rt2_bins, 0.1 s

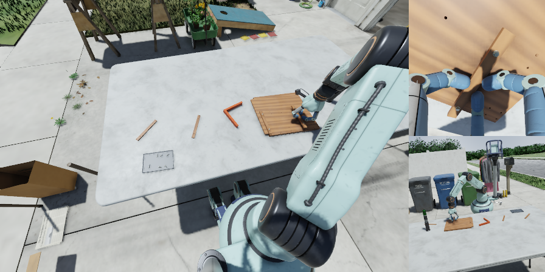R 352 -427 33, 0 0 -100, -8 -100 0, 18, tips 0 -19 132, 13 9 131, -13 9 131. Base. Head -14 62. Camera 41 194 650, 46 -11 -88, -24 -97 0

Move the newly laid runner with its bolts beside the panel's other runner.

0 128 128 131 128 128 128 230 128 128 128 128 128 128 128 128 128 128 128 128 128 128
